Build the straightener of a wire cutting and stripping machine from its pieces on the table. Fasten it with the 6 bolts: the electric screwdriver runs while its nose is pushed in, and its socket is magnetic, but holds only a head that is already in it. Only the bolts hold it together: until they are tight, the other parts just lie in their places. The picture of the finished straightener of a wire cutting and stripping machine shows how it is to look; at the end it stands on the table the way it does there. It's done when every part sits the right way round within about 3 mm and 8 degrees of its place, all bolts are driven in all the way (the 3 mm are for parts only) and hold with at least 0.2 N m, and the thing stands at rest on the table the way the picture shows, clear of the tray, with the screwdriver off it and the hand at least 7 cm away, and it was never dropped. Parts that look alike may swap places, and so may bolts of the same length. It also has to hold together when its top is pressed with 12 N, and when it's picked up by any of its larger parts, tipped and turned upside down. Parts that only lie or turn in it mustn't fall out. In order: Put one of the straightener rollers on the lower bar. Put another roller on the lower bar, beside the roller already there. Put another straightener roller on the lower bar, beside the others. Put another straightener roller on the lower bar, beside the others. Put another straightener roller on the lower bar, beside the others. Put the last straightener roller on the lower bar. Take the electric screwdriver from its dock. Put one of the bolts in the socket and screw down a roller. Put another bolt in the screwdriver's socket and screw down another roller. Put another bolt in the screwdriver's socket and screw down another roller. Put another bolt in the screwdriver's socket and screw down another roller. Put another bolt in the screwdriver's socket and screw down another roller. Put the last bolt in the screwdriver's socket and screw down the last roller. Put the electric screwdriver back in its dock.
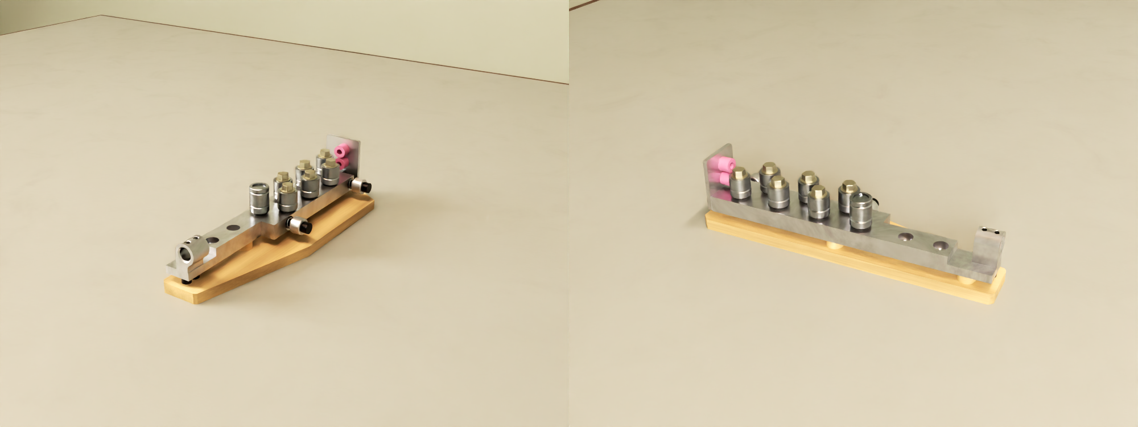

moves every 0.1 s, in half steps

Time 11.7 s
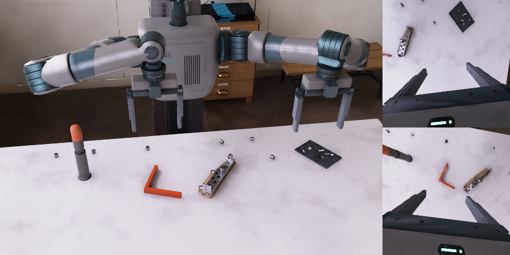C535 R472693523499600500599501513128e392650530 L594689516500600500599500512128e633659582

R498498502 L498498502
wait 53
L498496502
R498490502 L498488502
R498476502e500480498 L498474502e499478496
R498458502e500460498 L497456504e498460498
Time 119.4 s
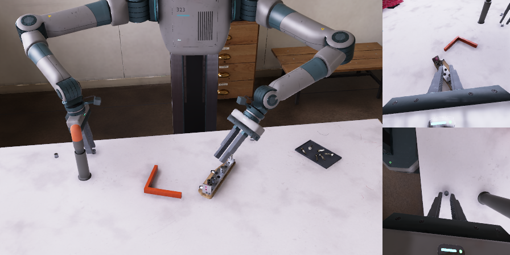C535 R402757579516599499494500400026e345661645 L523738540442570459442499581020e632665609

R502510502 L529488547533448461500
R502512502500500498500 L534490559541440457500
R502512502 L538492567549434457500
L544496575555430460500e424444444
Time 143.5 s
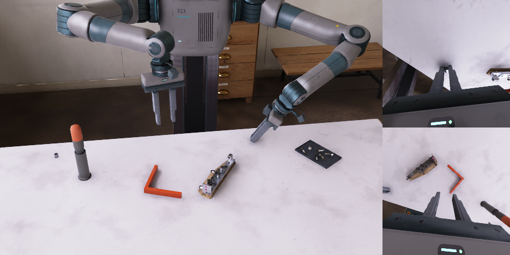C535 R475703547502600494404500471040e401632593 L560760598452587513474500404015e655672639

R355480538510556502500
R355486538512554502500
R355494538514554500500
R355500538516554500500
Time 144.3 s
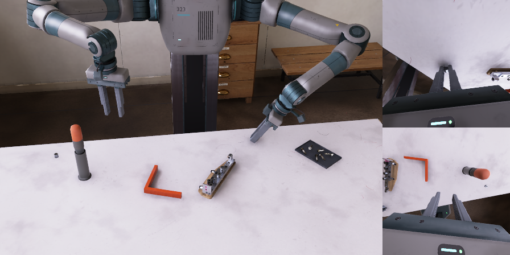C535 R431703558503600508404501529040e370633612 L560760598452587513474500404015e655671638

R359532540518554495500
R361538540518554493500e428534576
R365544538518554491500
R367550536516554490500
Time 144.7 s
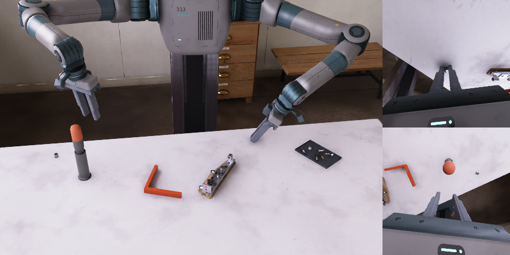C535 R410710564511598516416501555040e358638624 L560760598452587513474500404015e655671638

R371558534516552488500
R373566532514552488500
R377576533514552486500
R383586531512552486500
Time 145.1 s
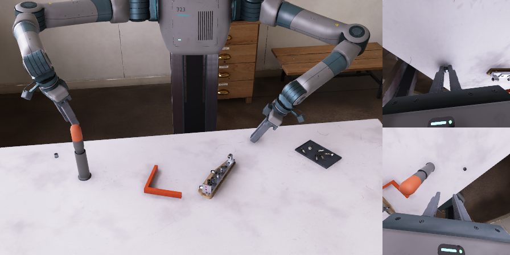C535 R390720568523595519435501576040e350646636 L560760598452587513474500404015e655671638

R393598529512552486500
R405608527510550486500
R421618522506546488500e485542530
R437620518504542490500 Le498506500
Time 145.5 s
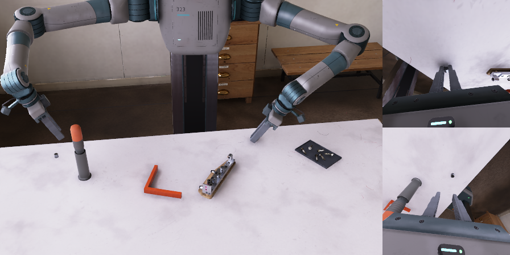C535 R376737572535592517457500590040e346653643 L560760598452587513474500404015e655671638

R456610513502534494500
R472592509500526498500 L500502502
R486558506
R494530504
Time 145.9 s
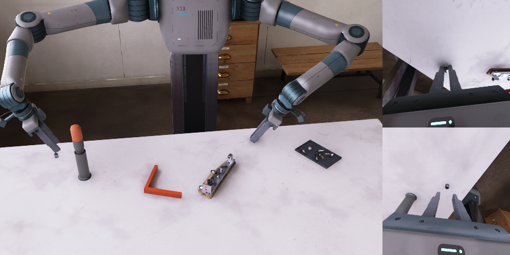C535 R371751573539591513469500595040e345658645 L560760598452587513474500404015e655671639

hold
hold
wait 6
L500496502
L498478498498500494500
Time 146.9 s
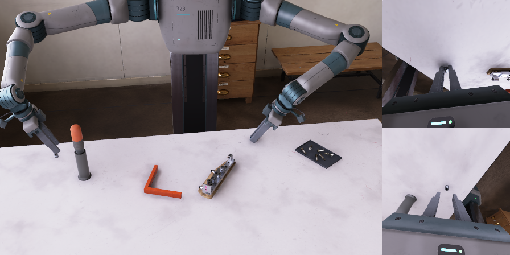C535 R371752573539591512470500595040e345659645 L560760598452587513474500404015e655671639

L494454492496502486500
L483430474491504470500
L469418451485506454500
L454418427482508443500e400436355
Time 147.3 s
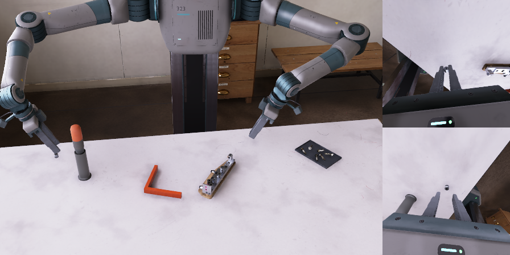C535 R371751574539591512470500595040e345659645 L558752595463592511472500404015e652667632

L445426408480508437500
L437436398478510435500
L433444394478510435500
L429452392476510435500e298436354
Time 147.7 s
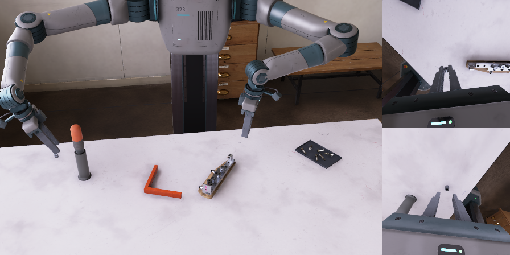C535 R371752573539591512470500595040e345659645 L549742580495600502467500406015e630657607

Re504496492 L427460390476508435500
L427468390474508435500
L427472388474508437500
L427482388472510437500
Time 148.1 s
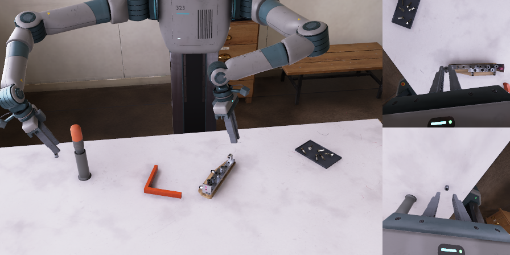C535 R371752573539591512470500595040e345658645 L538736563529595489463501407015e598648589

L427488388472510437500
L427498390470510435500
L427508392470512435500
L433524402468512435500
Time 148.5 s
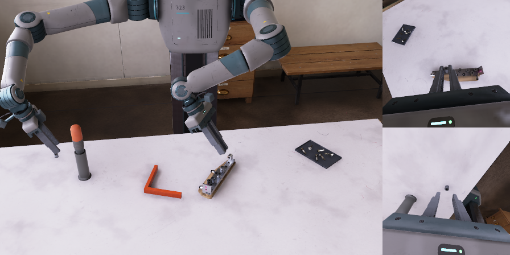C535 R371752573539591512470500595040e345658645 L526736546558578475459501409015e563649583

L442538416470512439500
L460548441473510451500
L477548465479508465500
L490536484
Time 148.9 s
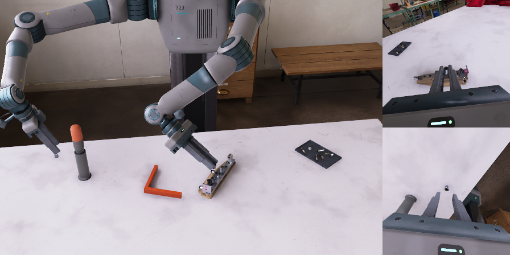C535 R371752573539591512470500595040e345658645 L518742535575554463455501411015e536661587

hold
L502510500
hold
L502502502
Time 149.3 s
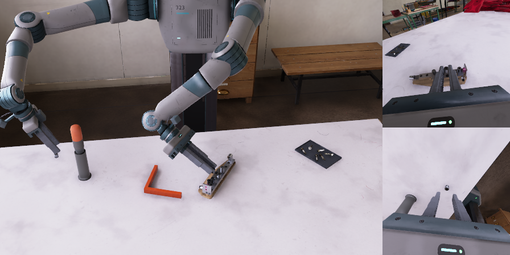C535 R371752573539591512470500595040e345658645 L518745534577550460454500411015e533665588

hold
hold
hold
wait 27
L502502502
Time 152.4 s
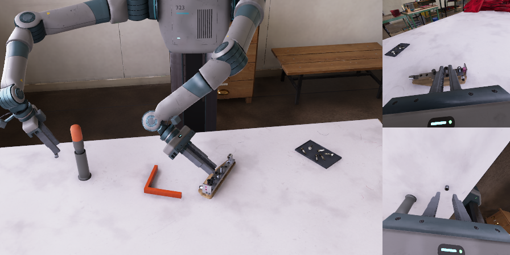C535 R371752573539591512470500595040e345658645 L518745534577550460453500412015e533665588

L502512502
L502522502
L502526502
L502524504
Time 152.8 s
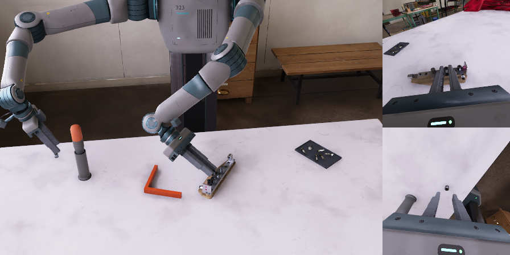C535 R371752573539591512470500595040e345658645 L518748534577550460454500411015e532667589

L502520502
L502514502
L502512502
L502508502
